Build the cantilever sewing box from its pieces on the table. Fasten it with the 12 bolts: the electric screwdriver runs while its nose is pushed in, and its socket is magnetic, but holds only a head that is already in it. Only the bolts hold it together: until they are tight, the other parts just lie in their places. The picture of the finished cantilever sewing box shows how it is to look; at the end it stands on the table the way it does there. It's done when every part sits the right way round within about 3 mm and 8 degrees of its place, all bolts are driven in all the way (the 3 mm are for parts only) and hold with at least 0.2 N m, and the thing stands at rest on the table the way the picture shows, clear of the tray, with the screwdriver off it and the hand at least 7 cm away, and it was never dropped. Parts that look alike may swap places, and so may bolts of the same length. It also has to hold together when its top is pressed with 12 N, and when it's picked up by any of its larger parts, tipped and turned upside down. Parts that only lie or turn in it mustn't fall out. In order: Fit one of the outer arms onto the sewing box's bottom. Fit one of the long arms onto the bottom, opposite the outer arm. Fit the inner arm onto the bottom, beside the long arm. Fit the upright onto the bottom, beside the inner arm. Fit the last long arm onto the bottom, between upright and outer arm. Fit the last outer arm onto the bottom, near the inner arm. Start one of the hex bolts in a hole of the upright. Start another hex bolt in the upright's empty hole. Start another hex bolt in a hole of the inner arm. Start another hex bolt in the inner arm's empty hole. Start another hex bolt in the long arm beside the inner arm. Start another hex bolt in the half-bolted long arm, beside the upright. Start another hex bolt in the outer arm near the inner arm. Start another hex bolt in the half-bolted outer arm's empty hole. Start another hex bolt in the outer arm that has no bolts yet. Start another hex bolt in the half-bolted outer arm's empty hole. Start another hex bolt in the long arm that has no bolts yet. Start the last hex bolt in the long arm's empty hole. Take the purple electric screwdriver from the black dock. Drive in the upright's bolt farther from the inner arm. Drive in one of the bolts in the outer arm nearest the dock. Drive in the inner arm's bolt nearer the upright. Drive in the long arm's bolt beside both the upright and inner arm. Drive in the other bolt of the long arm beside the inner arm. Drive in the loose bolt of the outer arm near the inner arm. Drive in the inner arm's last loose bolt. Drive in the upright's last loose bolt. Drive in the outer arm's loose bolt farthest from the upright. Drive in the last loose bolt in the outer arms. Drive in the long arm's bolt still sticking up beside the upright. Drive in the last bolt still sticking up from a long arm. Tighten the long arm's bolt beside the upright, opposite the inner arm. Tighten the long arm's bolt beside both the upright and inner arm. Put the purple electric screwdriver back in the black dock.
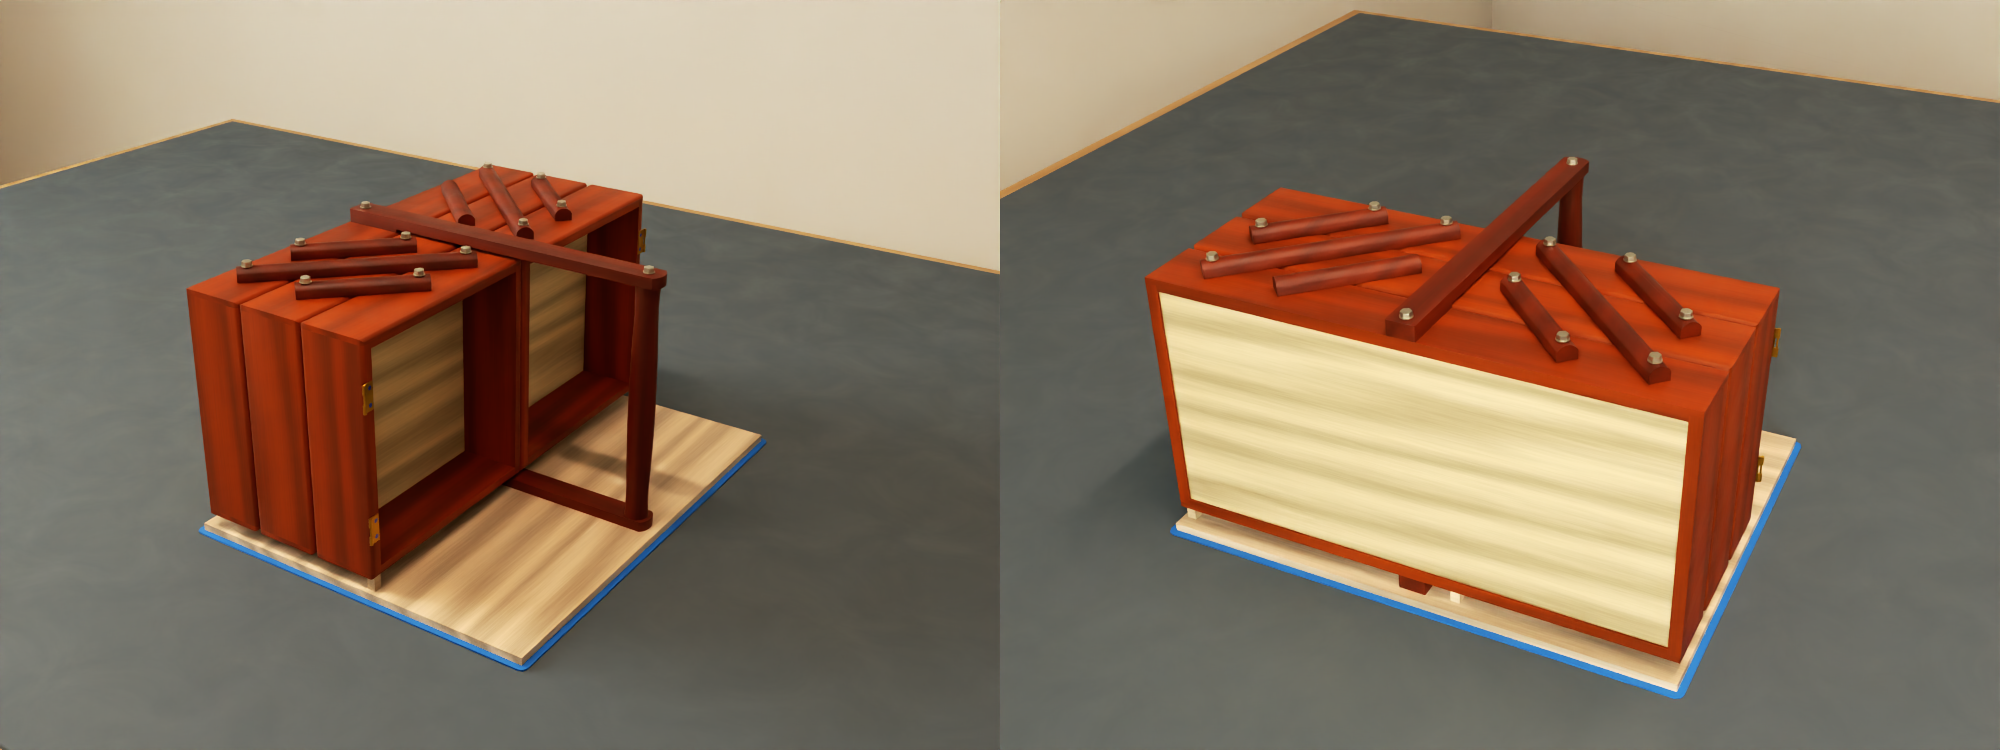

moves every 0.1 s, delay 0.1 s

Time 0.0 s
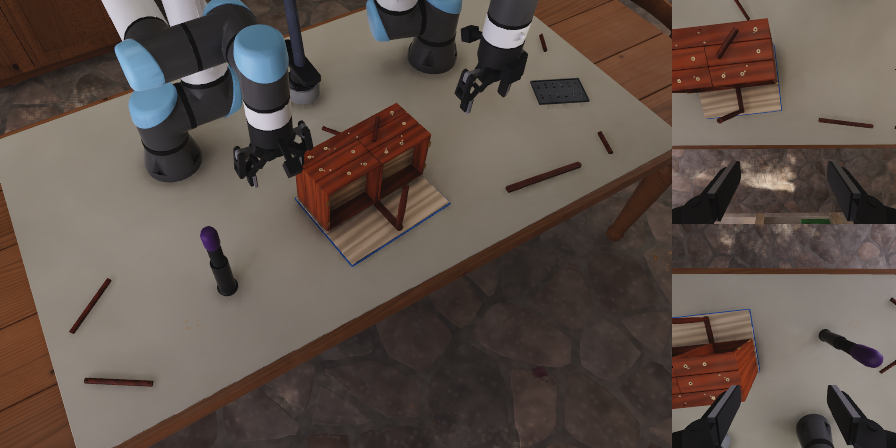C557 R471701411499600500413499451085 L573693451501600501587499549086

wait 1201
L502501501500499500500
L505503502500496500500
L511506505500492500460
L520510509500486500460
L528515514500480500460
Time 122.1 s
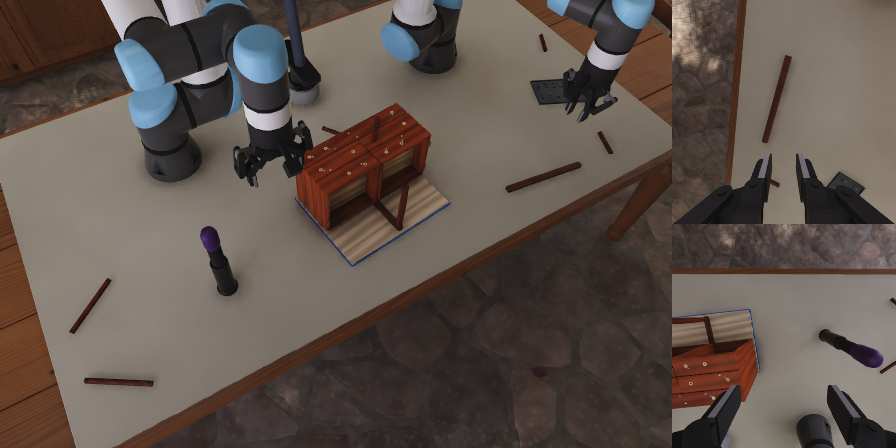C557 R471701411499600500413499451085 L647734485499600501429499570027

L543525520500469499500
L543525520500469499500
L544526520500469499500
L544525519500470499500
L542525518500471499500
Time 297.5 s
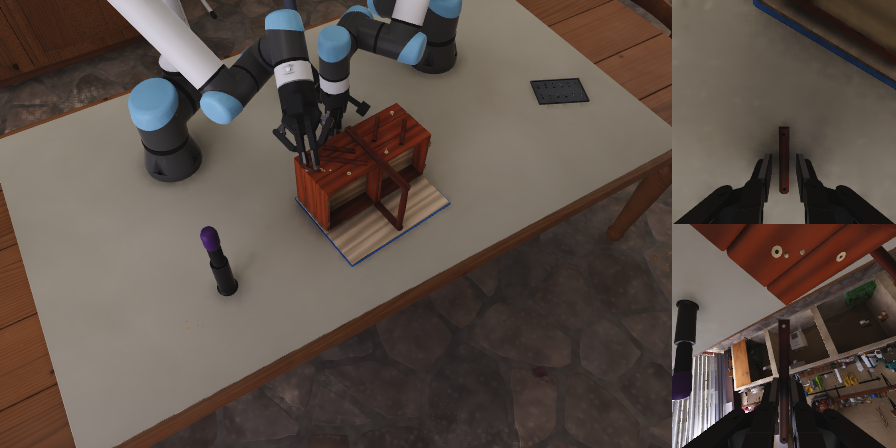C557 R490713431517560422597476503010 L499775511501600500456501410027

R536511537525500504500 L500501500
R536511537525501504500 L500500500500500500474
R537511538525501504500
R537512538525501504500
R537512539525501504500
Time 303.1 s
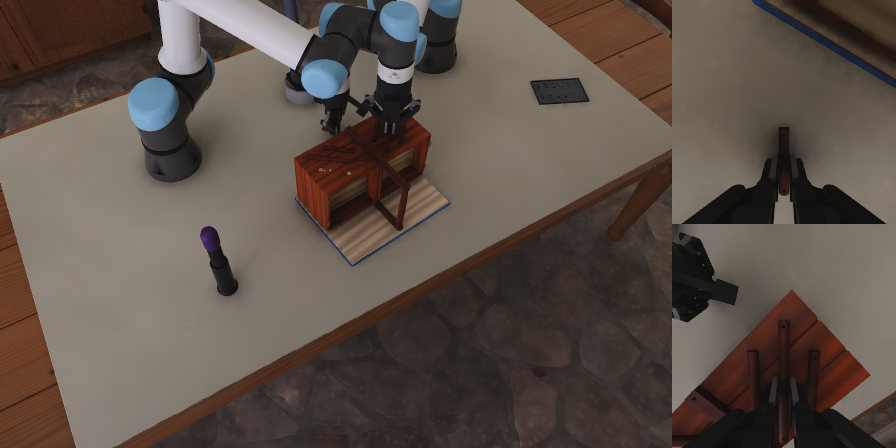C557 R531734473502600499599498484010 L499776511500600500456500410010

hold
R499501500
hold
R500502500
hold
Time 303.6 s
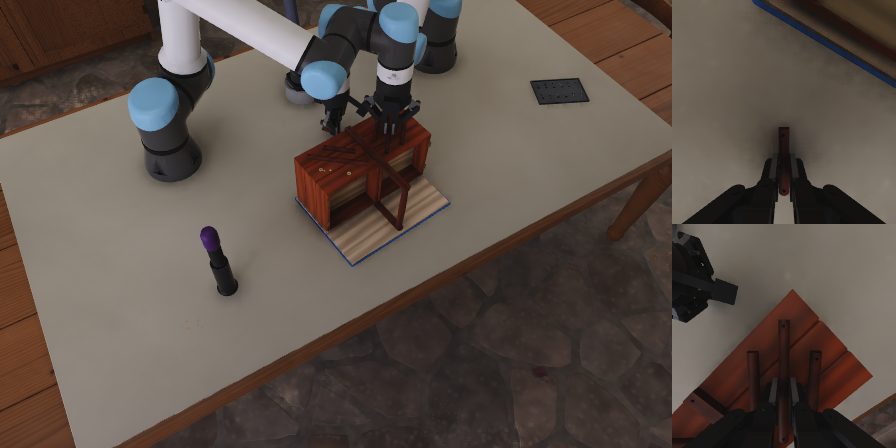C557 R531735473502600500599498484010 L499776511500600500456500410010

R500501500
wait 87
R500501500500500500514
R500501500500500500507
hold
hold
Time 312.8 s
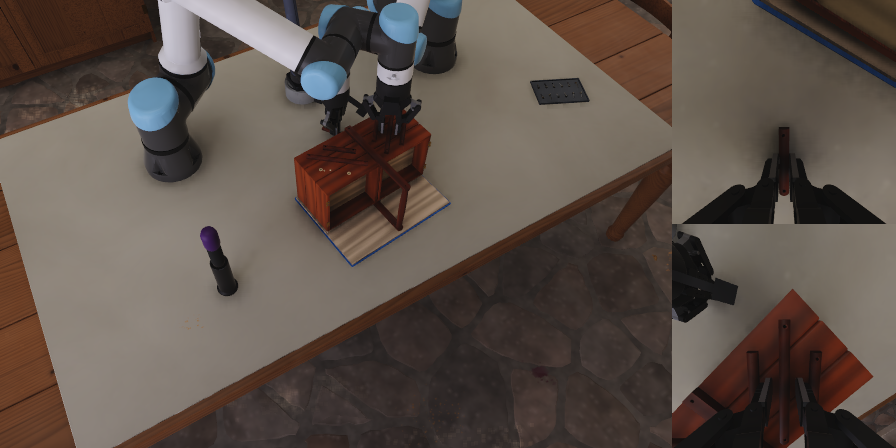C557 R531735473502600500599498484017 L499776511500600500456500410010

hold
R500499500 L500497500
R500497500 L500493500
R500492500 L500486499500498500500
R500487499 L501479498500496501500
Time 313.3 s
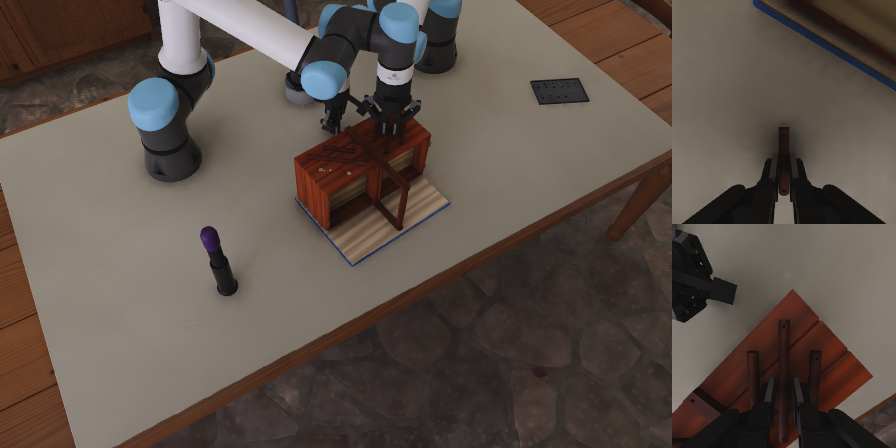C557 R531734473502600500599498484017 L499774511500600500456500410010

R497481496 L504469496500490503500
R493478493 L507463494500483504500
R486476487 L510458490499474506500
R480477480 L512456486498466508500
R474481472500500501500 L514455484498461510500
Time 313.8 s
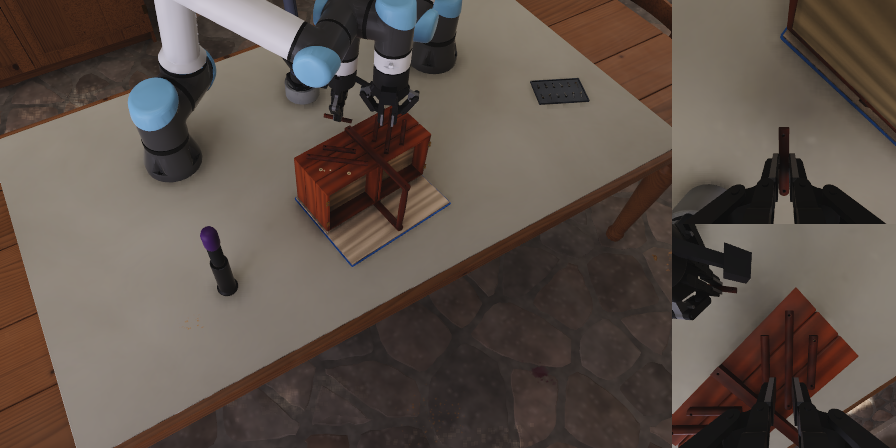C557 R525722467502600500599498484017 L503752506491599495495495400010

R469486468 L515455483498459511500
R466489465 L516455483499458511500
R465489464 L516455483499458511500
R464490464 L517454483499459512500
R465489465 L517455483499459513500
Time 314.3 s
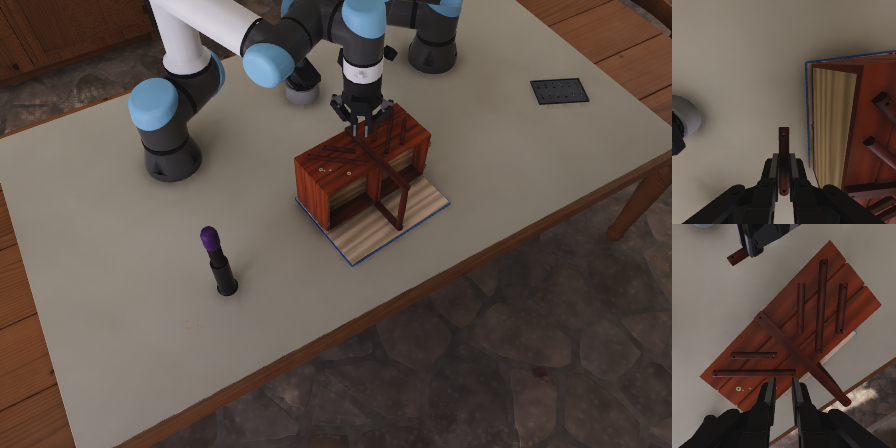C557 R509715451502600500599498484017 L511730498480596481562497421010

R464490465 L516462484500460515500
R464489464 L516468483501460517500
R464489465500500502500 L516477482501461518500
R464489465 L517485482501461520500
R465489465 L518493482502462521500
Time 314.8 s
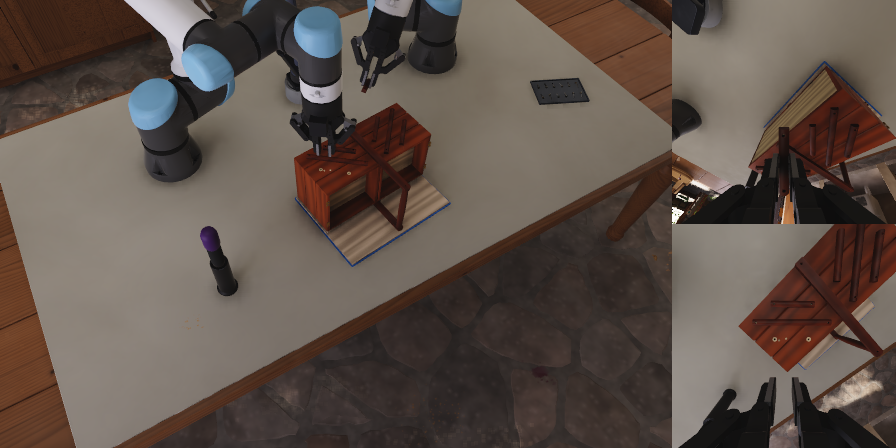C557 R488709430501600501599499484017 L520712488472588462596527492010

R465489465 L518497482502463522500
R466489466 L517500483502465523500
R467490467 L517500483502465525500
R471492471 L518500482502466527500
R477494476 L518500482502467527500
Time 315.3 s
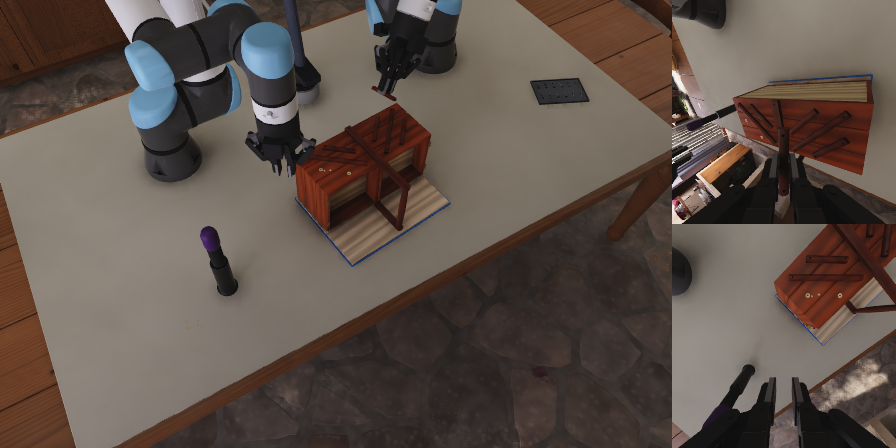C557 R471704414501600501599499484017 L529711479467577446566560545010

R484495483 L518500482503467528500
R491497489 L518500482502468528500
R496499495499500501500 L518500482502469529500
L519500482502470531500
R500500500 L519500481502472532500
